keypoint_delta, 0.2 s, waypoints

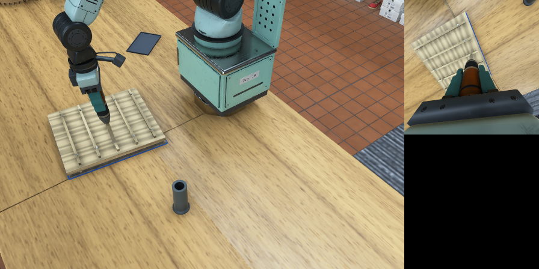R -285 704 790, 8 100 2, 22 1 -98, 35. Camera 912, 0 73 69, 100 1 0

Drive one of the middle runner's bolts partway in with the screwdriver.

R507499503508500463481500530
